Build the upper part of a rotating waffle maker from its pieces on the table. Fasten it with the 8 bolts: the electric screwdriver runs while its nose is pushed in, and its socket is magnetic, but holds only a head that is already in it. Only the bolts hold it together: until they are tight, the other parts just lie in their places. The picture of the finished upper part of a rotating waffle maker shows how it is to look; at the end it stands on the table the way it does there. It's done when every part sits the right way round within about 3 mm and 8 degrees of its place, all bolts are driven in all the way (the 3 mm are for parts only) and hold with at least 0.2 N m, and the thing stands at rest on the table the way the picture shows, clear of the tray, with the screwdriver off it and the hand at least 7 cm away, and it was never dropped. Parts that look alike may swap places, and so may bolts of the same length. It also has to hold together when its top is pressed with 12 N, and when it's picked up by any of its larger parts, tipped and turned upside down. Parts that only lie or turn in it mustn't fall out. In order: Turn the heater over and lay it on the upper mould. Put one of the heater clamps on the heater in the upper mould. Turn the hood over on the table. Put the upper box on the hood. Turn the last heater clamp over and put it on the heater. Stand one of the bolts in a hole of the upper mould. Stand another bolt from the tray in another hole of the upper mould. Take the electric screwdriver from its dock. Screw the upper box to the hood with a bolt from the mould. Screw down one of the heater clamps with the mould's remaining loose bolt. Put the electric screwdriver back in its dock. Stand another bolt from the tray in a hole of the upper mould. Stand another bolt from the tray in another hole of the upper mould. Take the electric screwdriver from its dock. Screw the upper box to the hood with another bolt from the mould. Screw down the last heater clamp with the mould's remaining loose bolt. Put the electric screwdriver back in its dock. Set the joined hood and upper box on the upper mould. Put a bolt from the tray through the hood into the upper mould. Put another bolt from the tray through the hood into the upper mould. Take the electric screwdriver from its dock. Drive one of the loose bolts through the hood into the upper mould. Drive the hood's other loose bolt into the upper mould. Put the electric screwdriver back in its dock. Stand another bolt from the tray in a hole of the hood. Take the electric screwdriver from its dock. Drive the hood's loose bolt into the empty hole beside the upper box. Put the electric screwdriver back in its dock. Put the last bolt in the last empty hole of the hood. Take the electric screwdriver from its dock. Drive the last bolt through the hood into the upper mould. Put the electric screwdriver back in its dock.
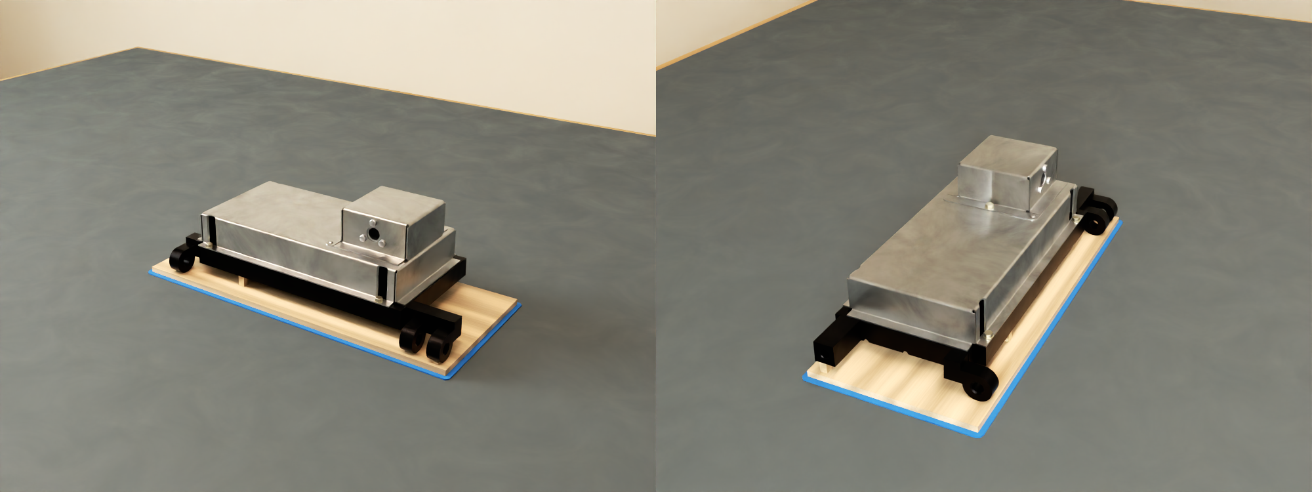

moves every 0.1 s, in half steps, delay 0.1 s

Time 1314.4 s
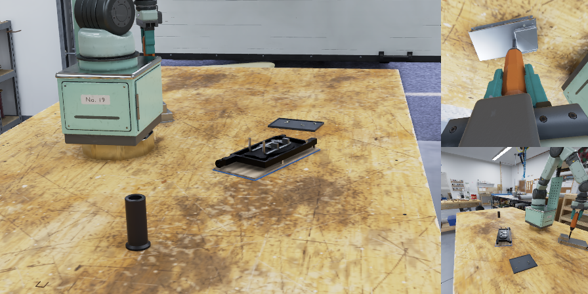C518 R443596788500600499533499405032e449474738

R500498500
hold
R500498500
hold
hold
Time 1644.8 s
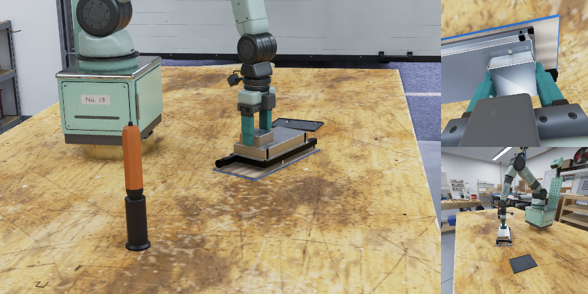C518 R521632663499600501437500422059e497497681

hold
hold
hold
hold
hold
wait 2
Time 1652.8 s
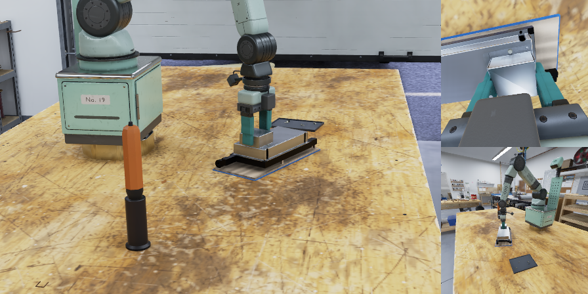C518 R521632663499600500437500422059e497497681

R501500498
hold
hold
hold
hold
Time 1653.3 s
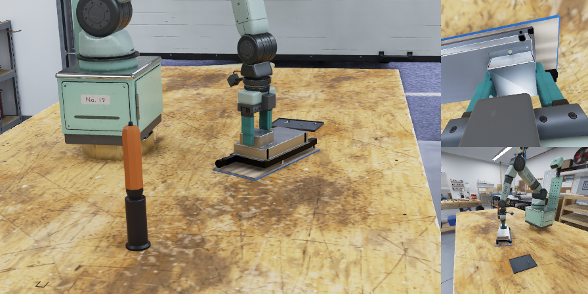C518 R521632663499600500437500422059e497497681

hold
hold
hold
hold
hold
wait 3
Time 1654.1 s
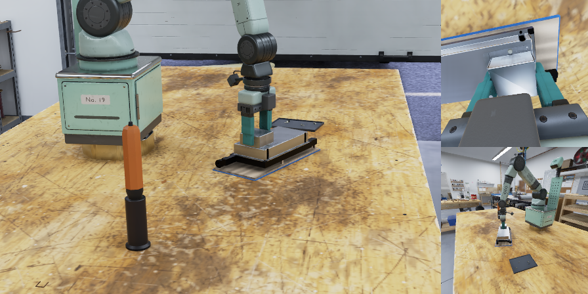C518 R521632663499600501437500422059e497497681

hold
hold
hold
hold
hold
hold
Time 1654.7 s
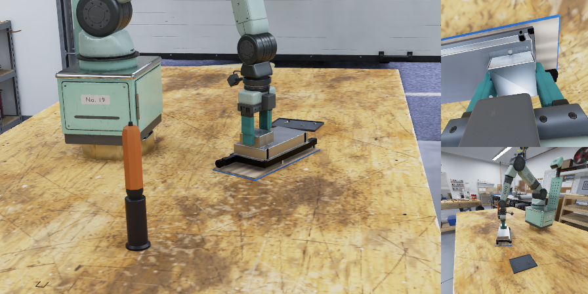C518 R521632663499600500437500422059e497497681

R502500501
hold
hold
hold
hold
hold
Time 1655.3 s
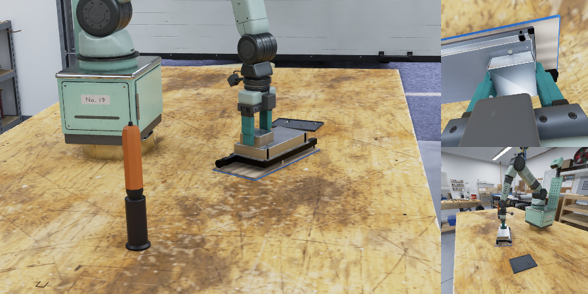C518 R521632663499600501437500422059e497497681

R498500499
hold
hold
hold
hold
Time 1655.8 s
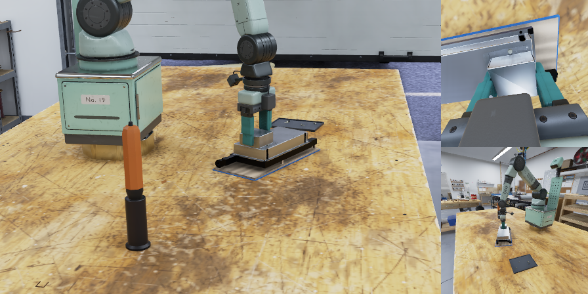C518 R521632663499600500437500423059e497497681

R502500501
hold
hold
hold
hold
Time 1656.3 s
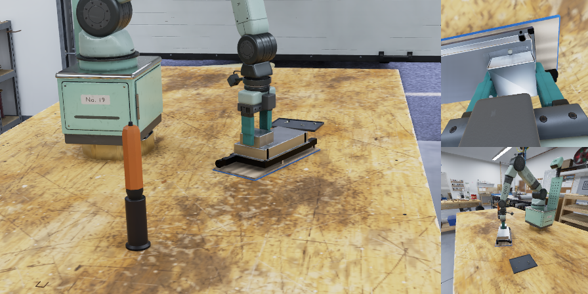C518 R521632663499600500437500422059e497497681

hold
hold
hold
hold
hold
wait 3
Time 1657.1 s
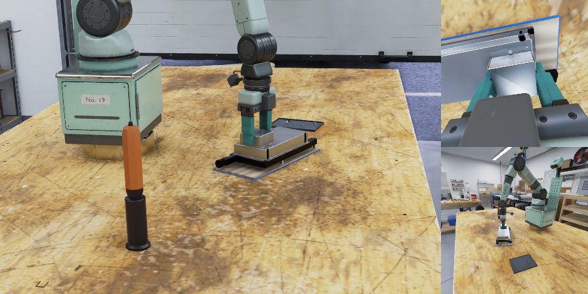C518 R521632663499600500437500422059e497497681

hold
hold
R500500503
R499500502
hold
R498500499
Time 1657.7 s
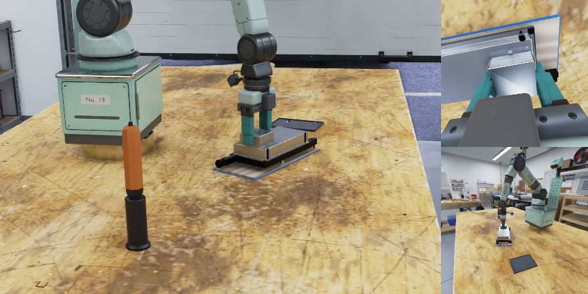C518 R521632663499600501437500422059e497497681

hold
hold
hold
hold
hold
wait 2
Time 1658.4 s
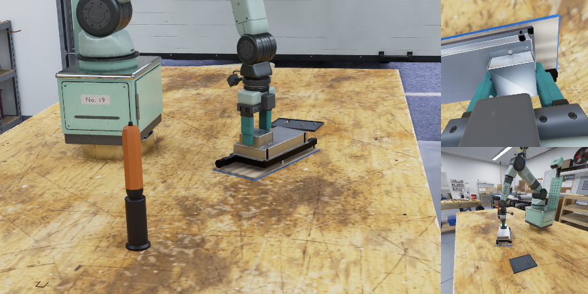C518 R521632663499600500437500422059e497497681

hold
hold
hold
hold
hold
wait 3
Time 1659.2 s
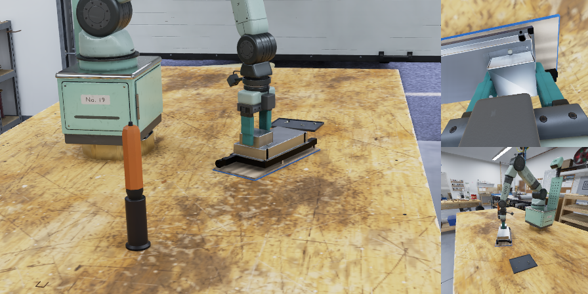C518 R521632663499600500437500422059e497497681

hold
hold
hold
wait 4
R502500501
hold
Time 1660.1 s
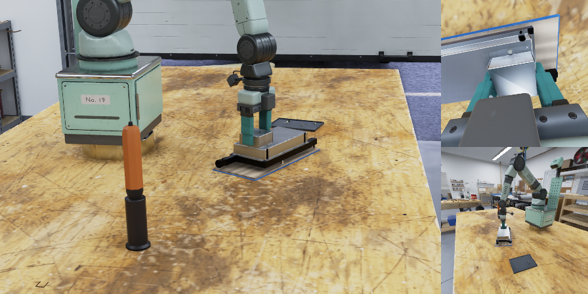C518 R521632663499600501437500422059e497497681

hold
hold
hold
hold
hold
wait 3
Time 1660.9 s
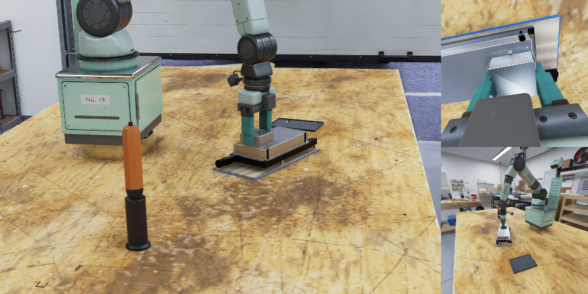C518 R521632663499600501437500422059e497497681

hold
hold
hold
hold
hold
hold
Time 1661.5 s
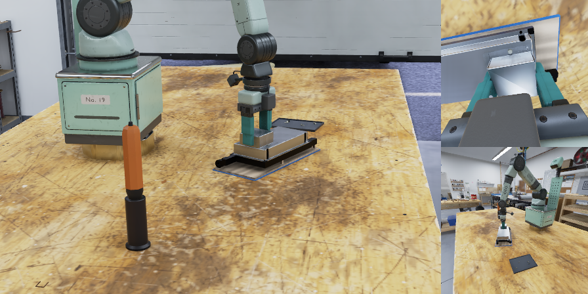C518 R521632663499600500437500422059e497497681

hold
hold
hold
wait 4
R500500500
hold
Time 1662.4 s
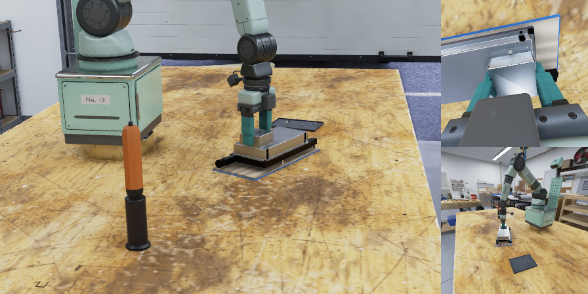C518 R521632663499600501437500422059e497497681

hold
hold
R500500500500500500521
hold
hold
hold
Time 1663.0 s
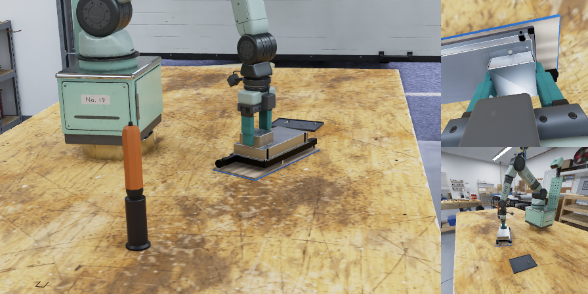C518 R521632663499600500437500422079e497497681

hold
hold
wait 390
R500494500
R499484502
R501470506
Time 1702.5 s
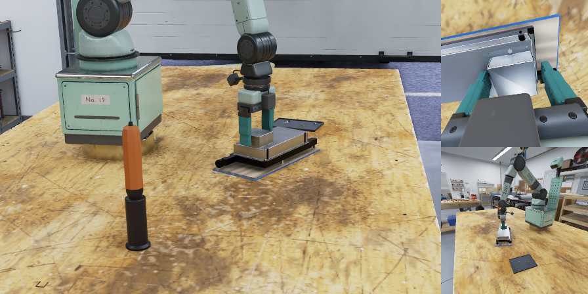C518 R521630663499600501437500422080e497496681

R505458512498500496500
R514450530496498492500
R524450553493494486460
R534460575491492482460
R541470588489492478460
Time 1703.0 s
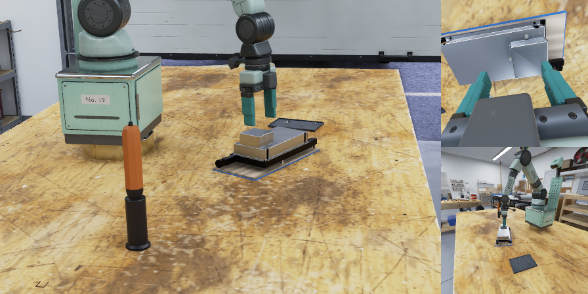C518 R527618676510599495440502420068e490487692

R544478598491492477460
R544482601491492477460
R544490598488492477465
R544496598488492477500
R544502601488492477500
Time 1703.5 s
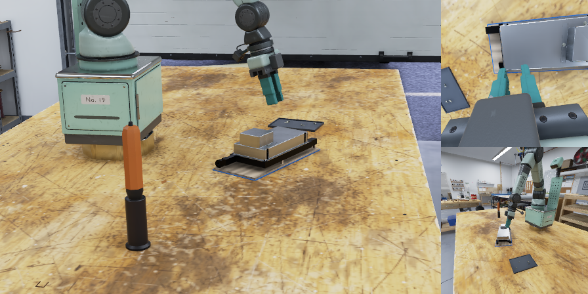C518 R538615699529595487447505416011e486486716

R544504601488492477500
R542508600487492479500
R542512600487490479500
R542518597487492479500
R542524597488492477500
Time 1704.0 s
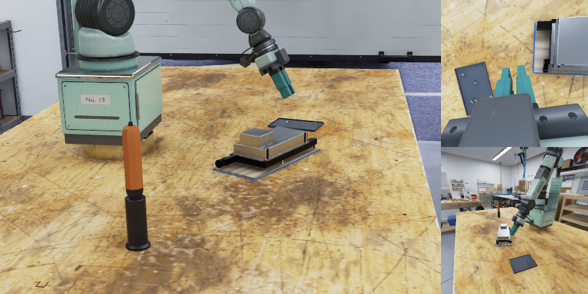C518 R549618725547586479454504411011e479498748

R543532595485492477500
R543538587485494477500
R536546579487494479500
R531552567487494481500
R520546545490496487500
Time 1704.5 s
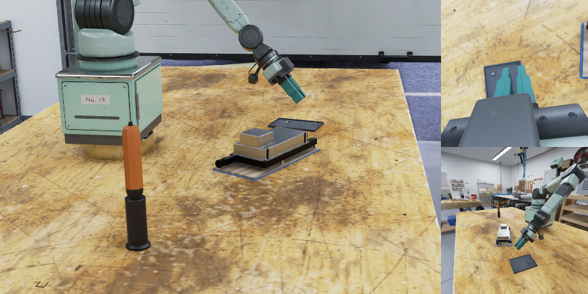C518 R559628746564572473459501409011e464530777

R511534527494496492500
R505516509498498496500
hold
hold
hold
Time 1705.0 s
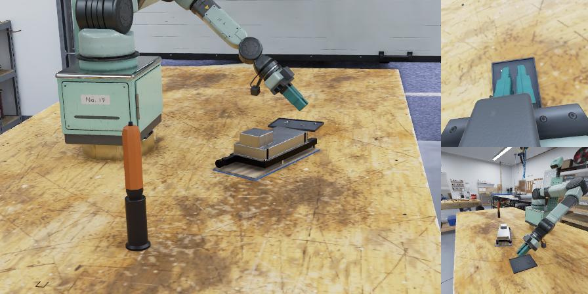C518 R561633750567569472461500408011e461540781

hold
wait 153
R500502500
R500510500
R500522503
R500536503
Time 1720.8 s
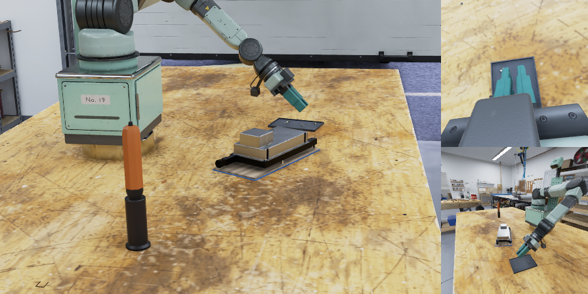C518 R561635750567569472461500408011e461541781

R500544503502498501500
R503538500
R503524500
R500512500
R500504500
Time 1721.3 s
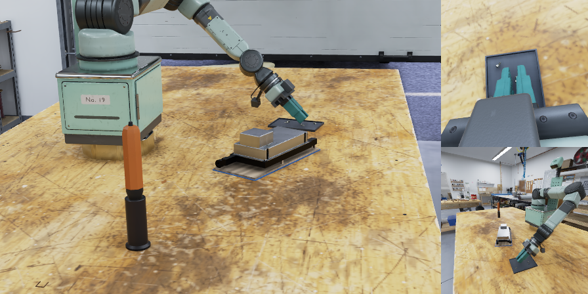C518 R561643750567570473462501408011e464547780

hold
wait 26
R500502500
R500504500498500499500
R500506500
R499504502
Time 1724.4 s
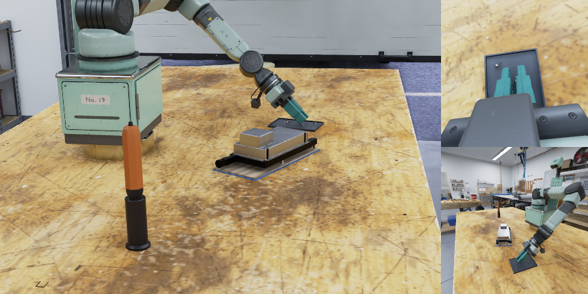C518 R561644750567569472462500408011e463548780

R500504500
R500506500
R500506500
hold
hold
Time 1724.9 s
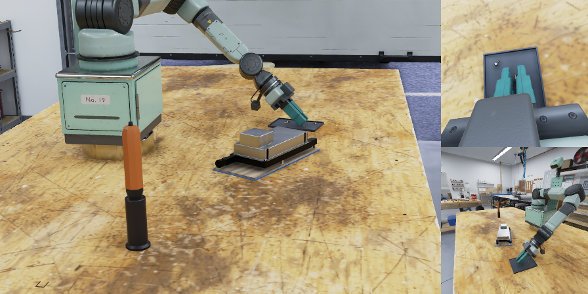C518 R561645751567569472462500408011e463549781

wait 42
R502498501
hold
hold
hold
hold
hold
hold
hold
hold
hold
hold
hold
hold
hold
hold
hold
hold
hold
hold
hold
R500500500500500500497
hold
hold
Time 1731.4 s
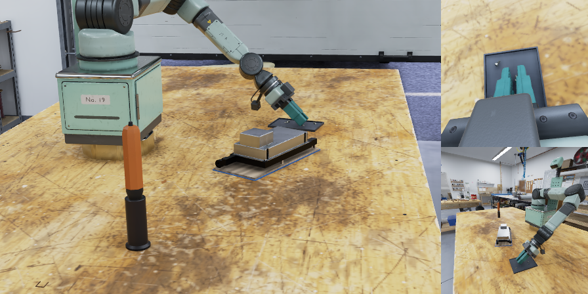C518 R561645751567569472462500408009e463549781

hold
R500500500500500500497
hold
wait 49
R500496500
R500490497
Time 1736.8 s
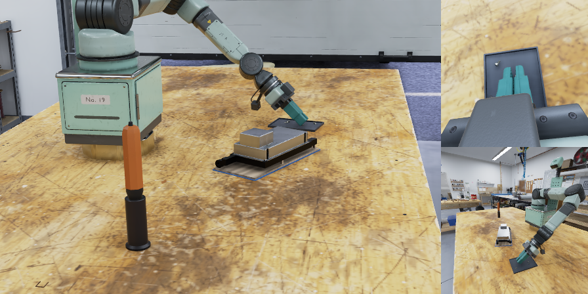C518 R561644751567569472462500408006e463549781

R501478496503500503500
R501466493506502508500
R502450481511502515500
R500438469515504523500
R503428456518504528500
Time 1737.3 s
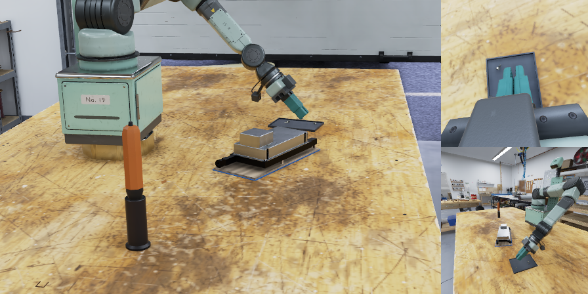C518 R561636748561575476461503408006e473528772

R501432449520504529500
R499436435521506531500
R494444428522506533500
R494456425520506532500
R495468424520506532500
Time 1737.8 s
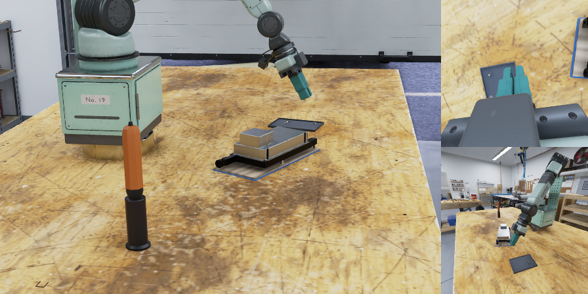C518 R561619732538592489455508411006e487502743

R496478419520506532500
R499482413520508532500
R499494413517508532500
R501504410517506532500
R499514413519506534500
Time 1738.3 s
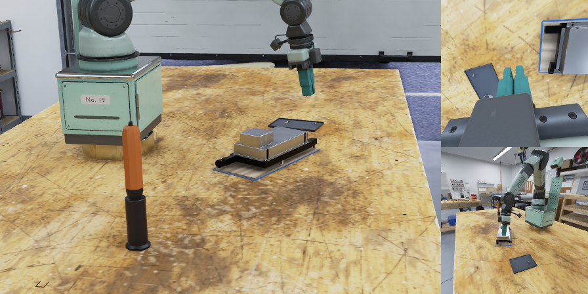C518 R560615708507600506446509416006e498501720

R497522415519506534500
R496534419516508534500e555570434
R496542429515506533500
R497554438515506533500
R497562443515506533500
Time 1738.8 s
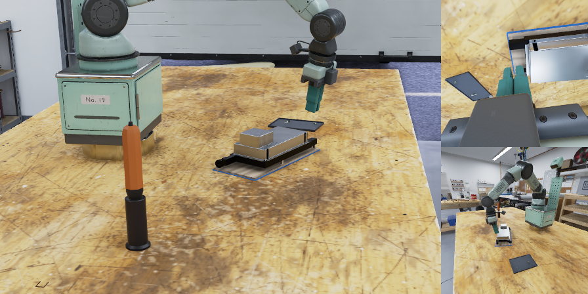C518 R559623690481596520440505420006e512520701

R496564461512506526500
R496560476509504520500
R496546489505502512500
R495532496
R497514500
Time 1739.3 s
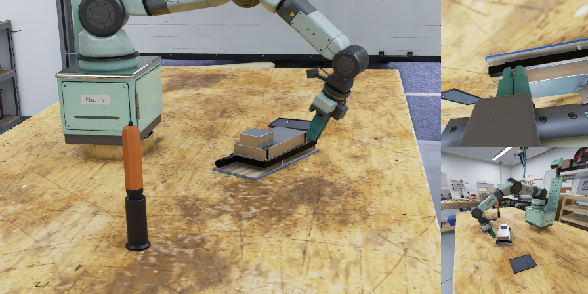C518 R558638682464589529437500423006e517539691

R497506500500500500500
hold
hold
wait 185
R497500500
R496500502502500501500
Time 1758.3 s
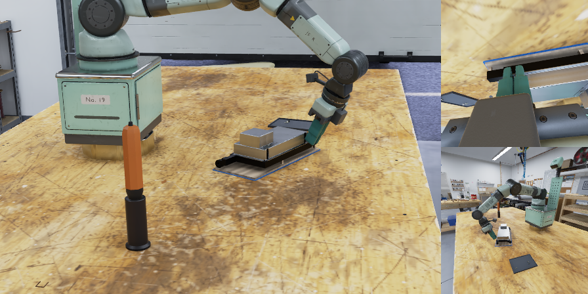C518 R557639682464589529437500423006e517539691

R495500503
hold
hold
hold
hold
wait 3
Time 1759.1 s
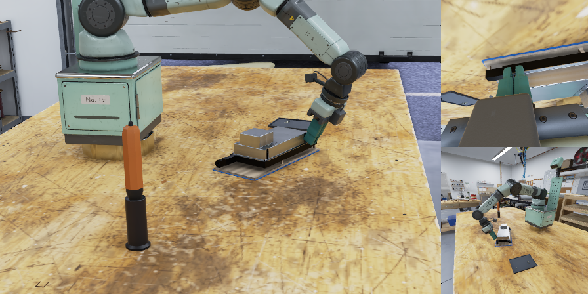C518 R557639683464588530437500423006e517539691

hold
R500502500
R500504500
R500506500
R500506500
R500506500
R500508500
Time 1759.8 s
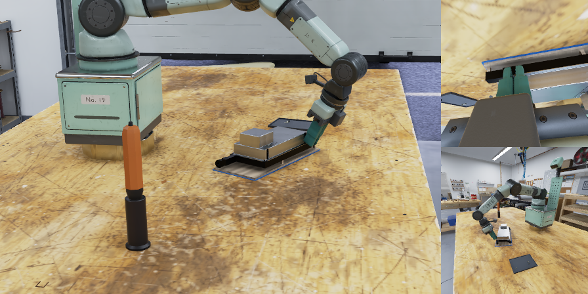C518 R557640683464588530437500423006e517540691

R498508499
R498506499
hold
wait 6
R501504498
hold
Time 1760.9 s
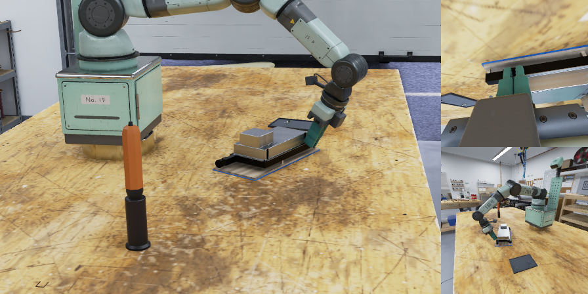C518 R557640682464588530437501423006e517541690

hold
R500502500
hold
hold
hold
hold
hold
R500500500500500500500
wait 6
R500500500500500500508
hold
hold
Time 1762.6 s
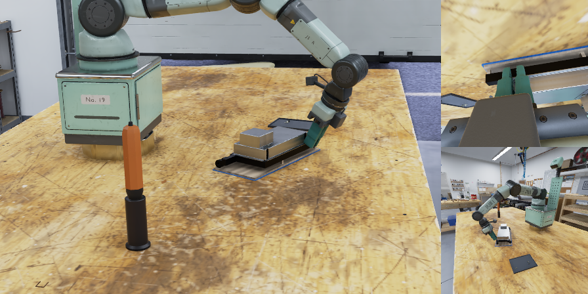C518 R557641682464588530437500423014e517541690

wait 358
R504494498
R505488497
R509474495
R511462496497500497500
R513450503491502495500
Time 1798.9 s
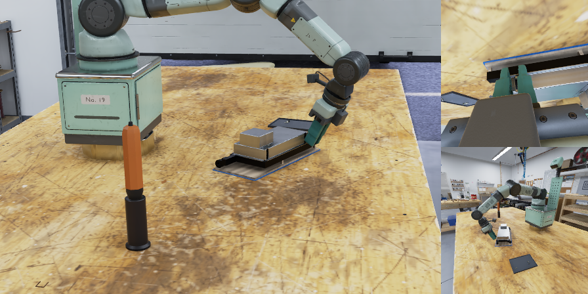C518 R558637681464588530437500423014e517539690

R511440515484504492503
R510434532477506487500
R510434547471508481500
R507442560470508480494
R507448570468508479500e455436608
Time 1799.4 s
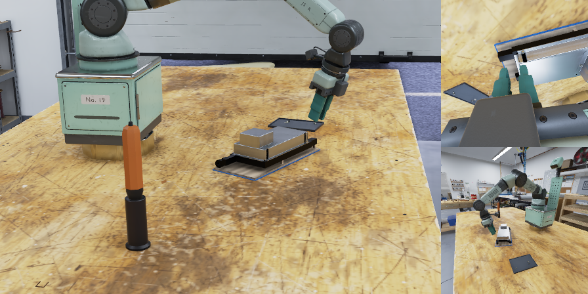C518 R561620690477597512432493427017e511518707

R509456577468508479500
R513464578468510479505
R515474582471510479500
R511486584471508479500
R511494587471508476500
